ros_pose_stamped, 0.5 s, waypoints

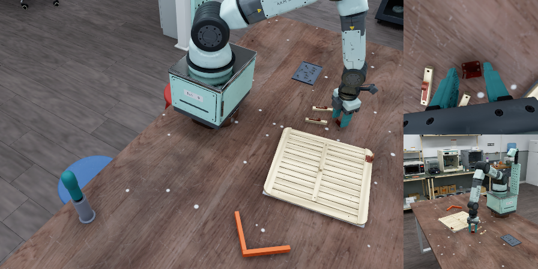R 436 198 27, 6 9 -99, 77 -63 -1, 42. Camera 485 -836 903, -37 57 -73, 84 54 0
pose: {position: {x: 0.4357, y: 0.1976, z: 0.0267}, orientation: {x: -0.903, y: -0.426, z: -0.049, w: 0.029}}
gripper: {position: 0.0423}

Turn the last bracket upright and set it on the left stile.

pose: {position: {x: 0.4368, y: 0.1968, z: 0.0175}, orientation: {x: -0.904, y: -0.427, z: 0.002, w: -0.001}}
